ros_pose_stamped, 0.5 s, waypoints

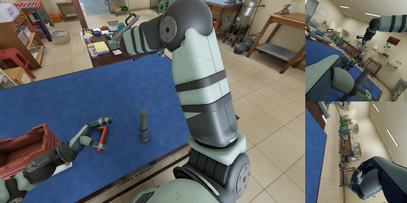R 524 -497 1081, -15 -60 -78, 59 -69 42, 0, tips 15 33 90, 17 41 91, 5 37 57, -8 35 50. L 365 -68 999, -60 -80 -5, -80 60 -10, 81, tips 13 11 103, 18 -89 104, 3 -90 105, -10 -90 102. Base. Head -41 48. Camera 114 -53 1380, 50 -44 -74, -66 -75 0
right_pose: {position: {x: 0.5243, y: -0.4968, z: 1.0813}, orientation: {x: 0.904, y: 0.274, z: -0.167, w: 0.284}}
right_gripper: {position: 0.0000}
right_thumb: {thumb_x: 0.0146, thumb_y: 0.0330, thumb_z: 0.0898}
right_index: {index_x: 0.0168, index_y: 0.0414, index_z: 0.0906}
right_middle: {middle_x: 0.0054, middle_y: 0.0365, middle_z: 0.0565}
right_ring: {ring_x: -0.0083, ring_y: 0.0352, ring_z: 0.0500}
left_pose: {position: {x: 0.3646, y: -0.0685, z: 0.9989}, orientation: {x: 0.294, y: -0.663, z: 0.338, w: 0.599}}
left_gripper: {position: 0.0806}
left_thumb: {thumb_x: 0.0129, thumb_y: 0.0107, thumb_z: 0.1032}
left_index: {index_x: 0.0177, index_y: -0.0894, index_z: 0.1041}
left_middle: {middle_x: 0.0033, middle_y: -0.0896, middle_z: 0.1050}
left_ring: {ring_x: -0.0103, ring_y: -0.0899, ring_z: 0.1020}
base: {forward: 0.0000, left: 0.0000, turn_left: 0.000}
head: {pan: -0.721, tilt: 0.837}

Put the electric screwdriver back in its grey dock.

right_pose: {position: {x: 0.5242, y: -0.4962, z: 1.0816}, orientation: {x: 0.904, y: 0.274, z: -0.167, w: 0.283}}
right_gripper: {position: 0.0003}
right_thumb: {thumb_x: 0.0153, thumb_y: 0.0350, thumb_z: 0.0885}
right_index: {index_x: 0.0170, index_y: 0.0398, index_z: 0.0896}
right_middle: {middle_x: 0.0054, middle_y: 0.0365, middle_z: 0.0566}
right_ring: {ring_x: -0.0083, ring_y: 0.0351, ring_z: 0.0501}
left_pose: {position: {x: 0.3674, y: 0.0440, z: 1.0309}, orientation: {x: 0.292, y: -0.726, z: 0.360, w: 0.507}}
left_thumb: {thumb_x: 0.0135, thumb_y: 0.0103, thumb_z: 0.1031}
left_index: {index_x: 0.0174, index_y: -0.0887, index_z: 0.1040}
left_middle: {middle_x: 0.0033, middle_y: -0.0898, middle_z: 0.1050}
left_ring: {ring_x: -0.0104, ring_y: -0.0899, ring_z: 0.1017}
base: {forward: 0.0001, left: 0.0002, turn_left: 0.000}
head: {pan: -0.718, tilt: 0.837}
